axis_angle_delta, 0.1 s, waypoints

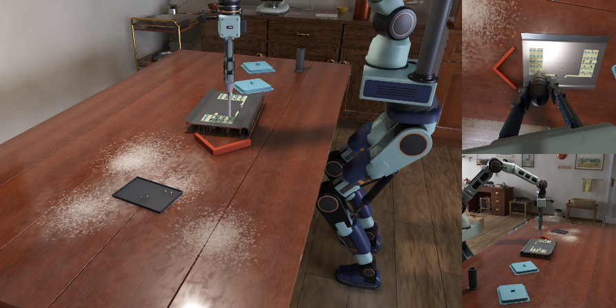R 499 331 187, 0 0 -100, 40 -92 0, 36. Base. Camera 100 1425 554, 29 -82 -49, -94 -34 0

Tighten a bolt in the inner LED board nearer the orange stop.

position: -0.1 0.0 0.1; rotation: -0.99 0.10 -0.06 0.5; gripper: 0.0
base: 0.0 0.0 0.0
